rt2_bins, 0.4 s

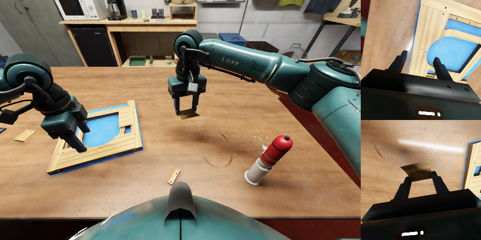R 484 -20 121, 0 1 -100, -33 94 1, 53. L 367 298 102, 1 1 -100, 94 34 1, 68. Base. Head 0 44. Camera 111 0 428, 72 0 -69, 0 -100 0

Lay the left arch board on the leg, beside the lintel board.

0 128 128 128 128 128 128 138 128 128 128 128 128 128 97 125 154 128 128 128
